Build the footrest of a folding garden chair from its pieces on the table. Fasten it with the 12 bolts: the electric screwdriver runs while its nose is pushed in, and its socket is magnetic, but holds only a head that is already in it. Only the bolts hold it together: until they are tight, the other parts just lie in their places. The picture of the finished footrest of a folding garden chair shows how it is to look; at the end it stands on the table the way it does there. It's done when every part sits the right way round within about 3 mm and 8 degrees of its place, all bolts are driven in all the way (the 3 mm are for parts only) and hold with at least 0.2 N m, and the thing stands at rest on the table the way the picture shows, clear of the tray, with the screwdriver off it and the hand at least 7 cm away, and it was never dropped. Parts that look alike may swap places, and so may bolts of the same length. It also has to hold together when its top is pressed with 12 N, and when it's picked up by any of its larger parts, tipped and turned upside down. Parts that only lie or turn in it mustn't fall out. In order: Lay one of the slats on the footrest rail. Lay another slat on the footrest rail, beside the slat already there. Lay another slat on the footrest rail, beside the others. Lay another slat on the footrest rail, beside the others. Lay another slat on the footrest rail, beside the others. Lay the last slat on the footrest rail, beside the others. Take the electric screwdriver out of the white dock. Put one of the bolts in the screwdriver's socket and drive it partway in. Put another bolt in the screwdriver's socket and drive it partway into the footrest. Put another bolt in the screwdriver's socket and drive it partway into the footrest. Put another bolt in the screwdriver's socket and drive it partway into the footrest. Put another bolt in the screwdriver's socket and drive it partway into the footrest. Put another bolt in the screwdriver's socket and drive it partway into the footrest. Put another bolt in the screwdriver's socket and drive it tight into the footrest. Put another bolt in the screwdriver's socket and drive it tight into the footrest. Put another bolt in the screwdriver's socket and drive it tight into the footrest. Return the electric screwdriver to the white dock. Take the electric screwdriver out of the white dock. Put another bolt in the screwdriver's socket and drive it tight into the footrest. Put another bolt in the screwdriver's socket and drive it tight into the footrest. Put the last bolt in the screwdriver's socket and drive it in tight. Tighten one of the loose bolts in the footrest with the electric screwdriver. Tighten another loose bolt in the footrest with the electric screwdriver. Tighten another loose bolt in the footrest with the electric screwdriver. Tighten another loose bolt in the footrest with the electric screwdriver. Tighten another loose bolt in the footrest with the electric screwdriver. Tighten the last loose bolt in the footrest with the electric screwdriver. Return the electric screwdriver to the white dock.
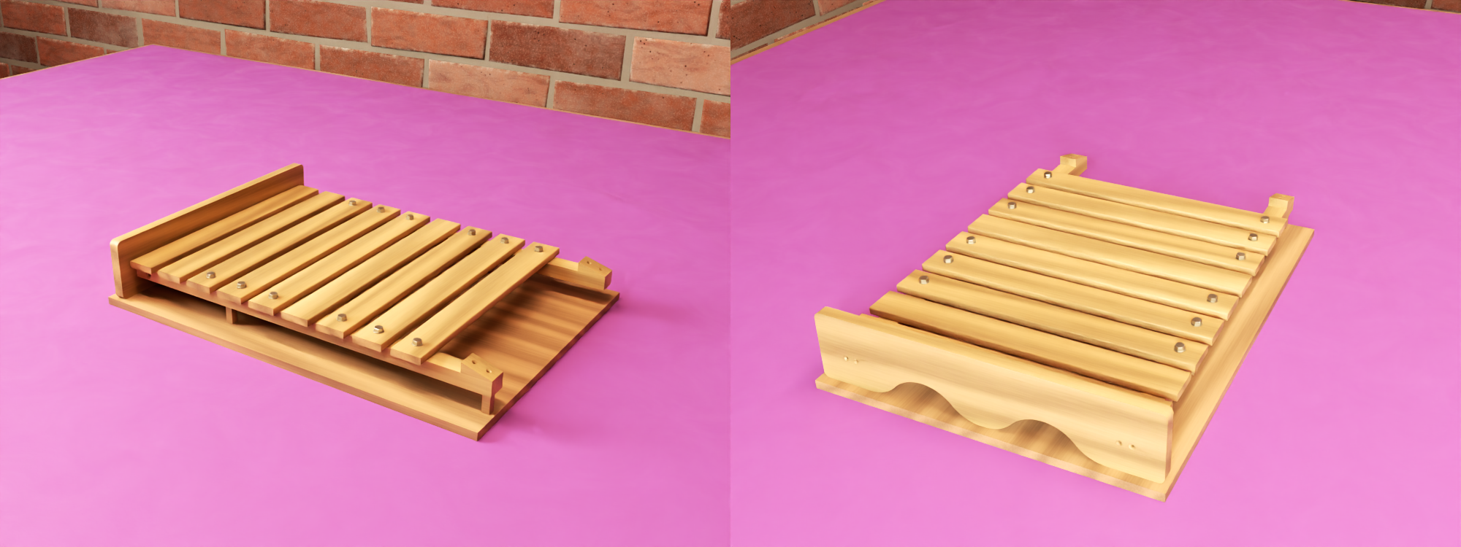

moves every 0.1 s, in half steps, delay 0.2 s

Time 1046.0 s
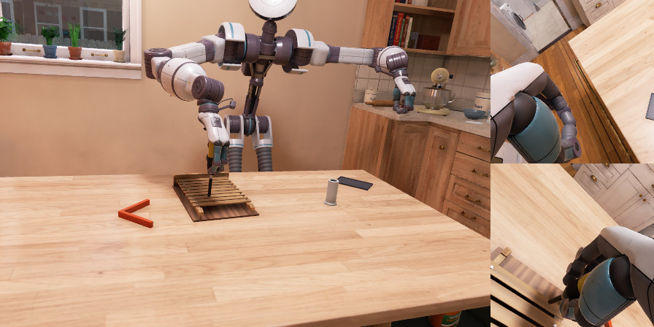C517 R478596547488599508538512408021t523539652i534580654m509581654e412524662 L680559682500600500471500596000t524450633i528436635m509446588e692501821

hold
hold
R500496500
hold
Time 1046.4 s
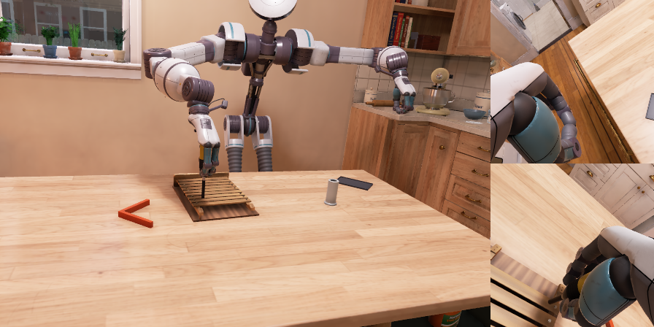C517 R476596546490599509537512408021t523540652i534580654m509581654e412524662 L680560682500600500471500596000t524450633i528436635m509446588e692501821

Rt500522493
hold
hold
Rt500522492
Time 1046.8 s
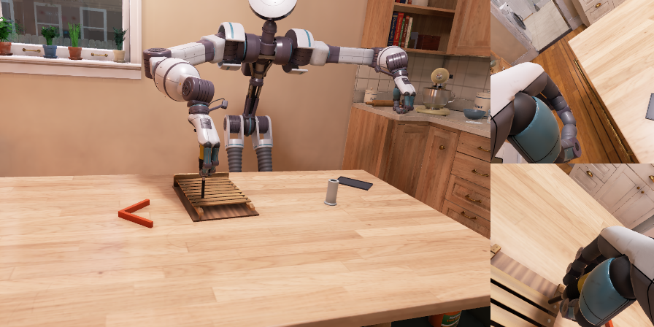C517 R475596546490599509537512408021t523539653i534579654m509581654e412524662 L680559682500600500471500596000t524450633i528436635m509446588e692501821

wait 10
Rm500487495
hold
R499498499500504500500
R492500494501516499500
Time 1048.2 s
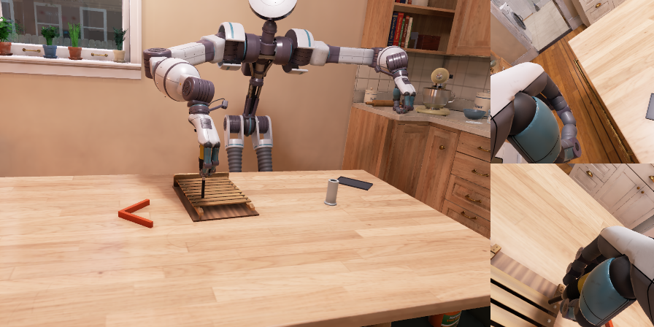C517 R476596546490599509537512408021t522539653i534579654m509582654e412524662 L680559682500600500471500596000t524450633i528436635m509446588e692501821

R486502491501528499500
R481502488500534500500
R482504489500534500500
R486504494500534500500
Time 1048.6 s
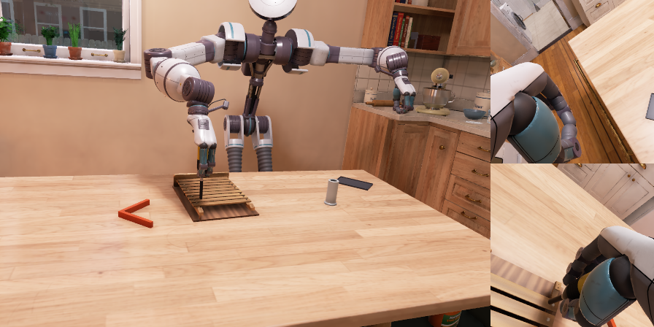C517 R473597544492599511522513403021t522539653i534579654m510582654e413524661 L680559682500600500471500596000t524450633i528436635m509446588e692501821

R493506495500534500500
R497504497500536503500e513496491
R500504497500534503500
R501502499499530501500
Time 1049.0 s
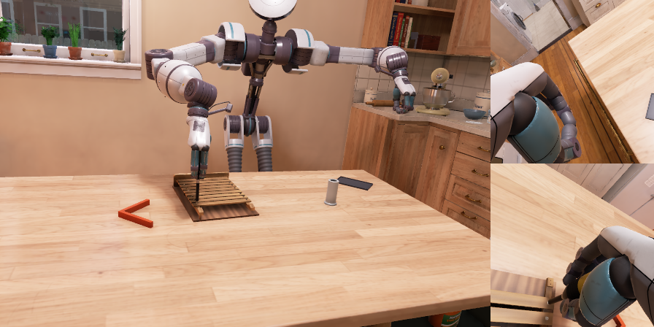C517 R471599543495599513498513401021t522539653i534579654m510582654e415524660 L680559682500600500471500596000t524450633i528436635m509446588e692501821

R501504501500522500500
R501504501500512500500
R499502501
R499500501500492503500
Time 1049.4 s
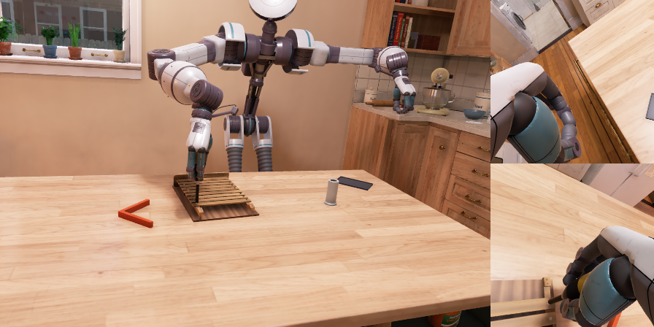C517 R472600543498599514481513403021t522539653i534579654m510582654e417525659 L680559682500600500471500596000t524450633i528436635m509446588e692501821

R498500504500482503500
R498500504500470500500
R497500505500464500500
R499500501500460500500e485496508
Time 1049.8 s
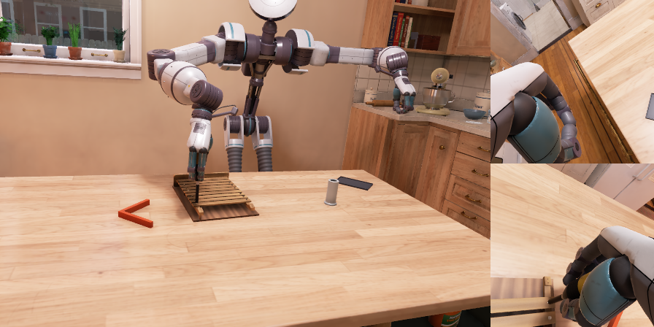C517 R471600544495599513492513401021t522540652i534580654m510582654e415525660 L680560682500600500471500596000t524450633i528436635m509446588e692501821

R499500499500460500500
R499500496501460499500
R502496496501460499500
R503496500500460500500
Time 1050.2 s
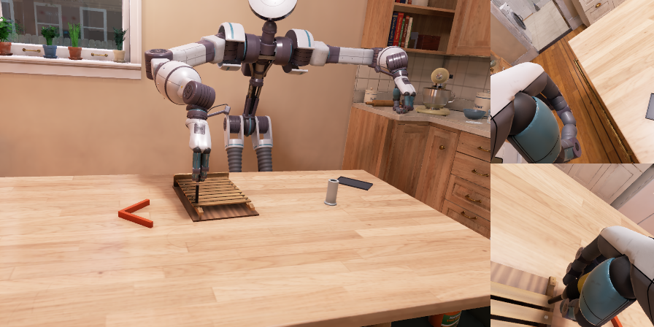C517 R471600544491599512520513403021t522539652i534580654m510582654e413525661 L680559682500600500471500596000t524450633i528436635m509446588e692501821

R503496503499460499500
R497496503499460499500e497500503
R494496500499460499500
R497496500499460499500
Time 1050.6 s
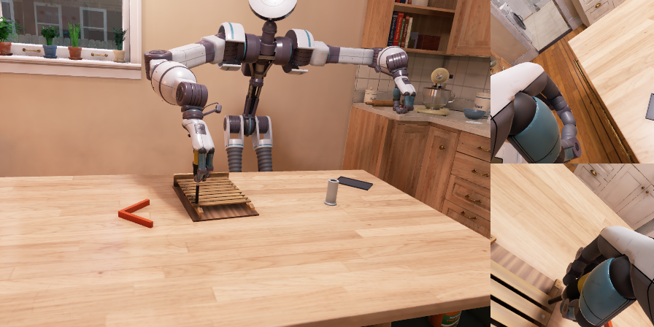C517 R471600544488599509546513412021t522539652i534579654m510582654e413526662 L680559682500600500471500596000t524450633i528436635m509446588e692501821

R499496501501462499500
R500496503500462500500
R501496501500460500500
R501498501500460500500
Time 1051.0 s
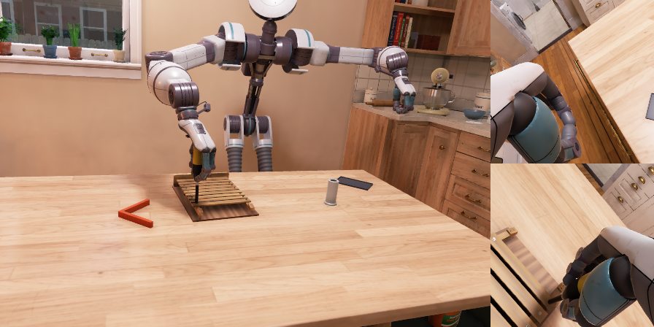C517 R470600544487599505568513428021t522539652i534579654m510582654e415527661 L680559682500600500471500596000t524450633i528436635m509446588e692501821

R501498501501466499500
R499498501500480500500
hold
hold
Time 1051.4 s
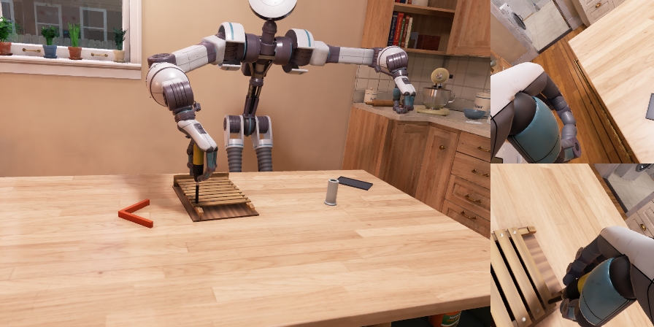C517 R470600544486599502583512445021t522539652i534579654m510582654e418529659 L680559682500600500471500596000t524450633i528436635m509446588e692501821

hold
hold
hold
hold
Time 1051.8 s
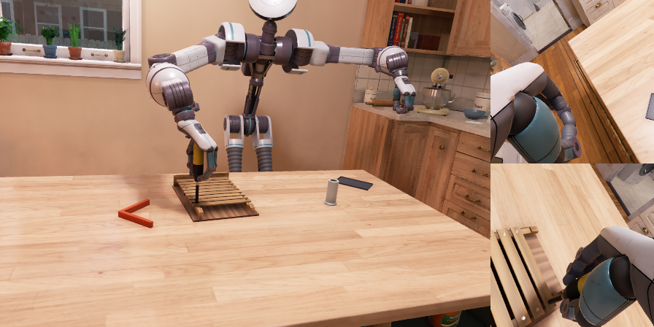C517 R470600544486599502583513446021t522539652i534579654m510582654e418529659 L680559682500600500471500596000t524450633i528436635m509446588e692501821

hold
hold
hold
hold
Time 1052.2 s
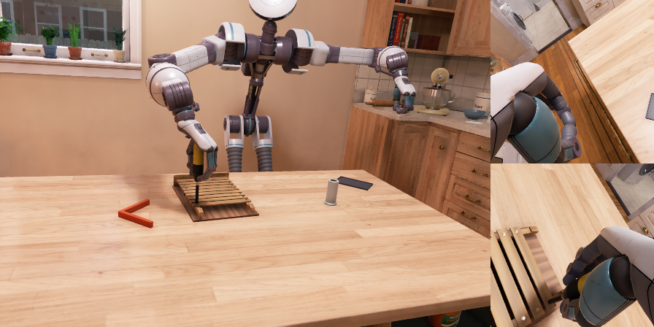C517 R470600544486599502583513446021t522539652i534579654m510582654e418529659 L680559682500600500471500596000t524450633i528436635m509446588e692501821

hold
hold
hold
hold
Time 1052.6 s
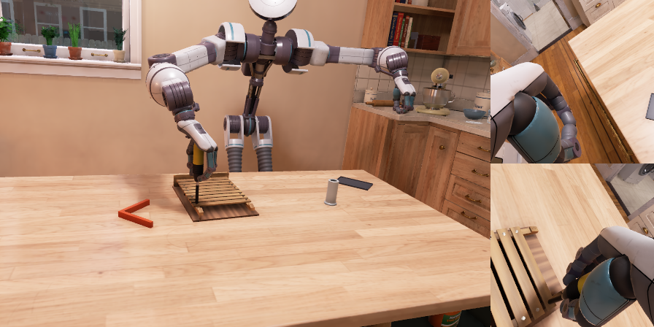C517 R470600544486599502583513446021t522539652i534579654m510582654e418529659 L680559682500600500471500596000t524450633i528436635m509446588e692501821

hold
R500500500
R500502500
R500504500e503494497
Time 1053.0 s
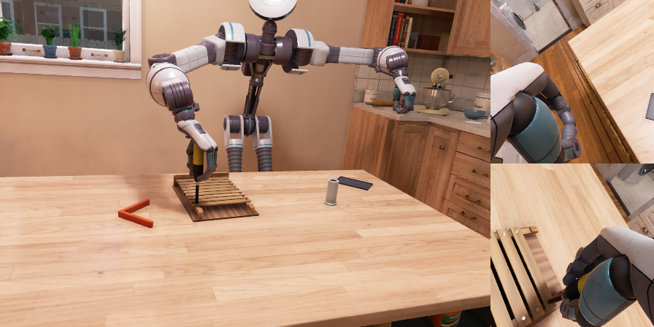C517 R470600544486599502583512446021t522539652i534579654m510582654e418529659 L680559682500600500471500596000t524450633i528436635m509446588e692501821

hold
hold
hold
R500502500
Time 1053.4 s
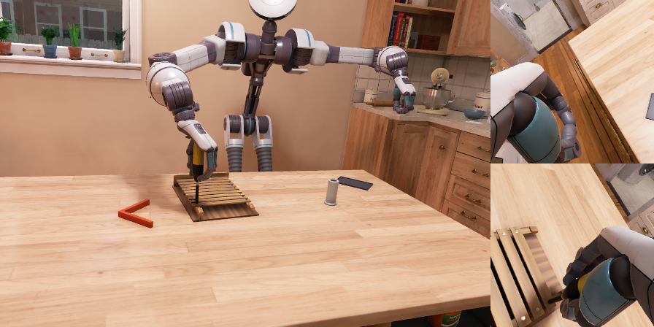C517 R470600544486599502583513446021t522539652i534579654m510582654e419528659 L680560683500600500471500596000t524450633i528436635m509446588e692501821

hold
hold
hold
R500504500
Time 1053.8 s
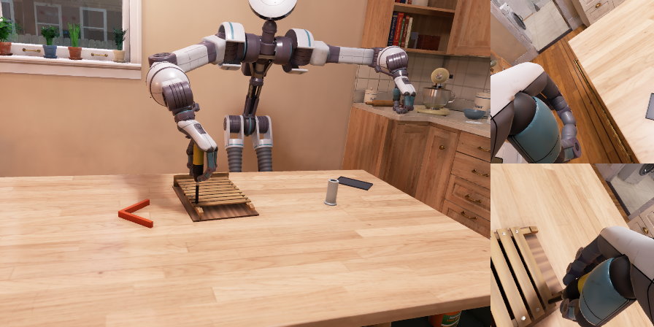C517 R470600544486599502583513446021t522539652i534579654m510582654e418528659 L680559683500600500471500596000t524450633i528436635m509446588e692501821

hold
R500506500
R500508500
R500510500
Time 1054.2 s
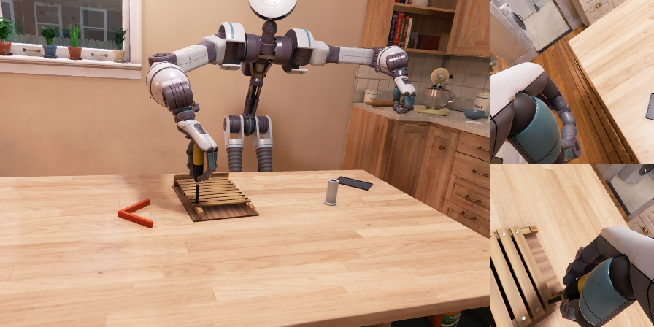C517 R470600544486599502583513446021t522539652i534579654m510582654e419528659 L680559683500600500471500596000t524450633i528436635m509446588e692501821

R500510500
R500510500
hold
hold
